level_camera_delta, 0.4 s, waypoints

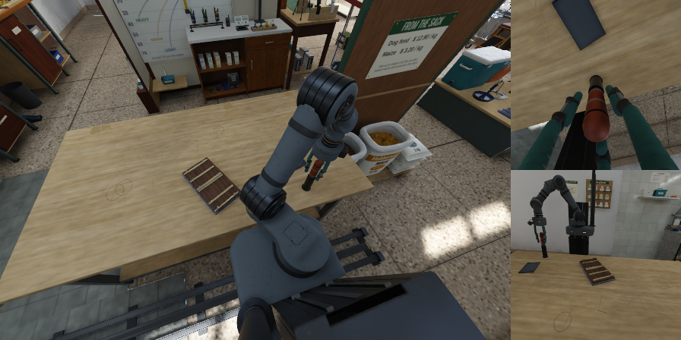R 272 653 433, 0 100 0, 75 0 66, 56. Base. Camera 811, 0 83 56, 100 0 0

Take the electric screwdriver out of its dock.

R500500500500500500460
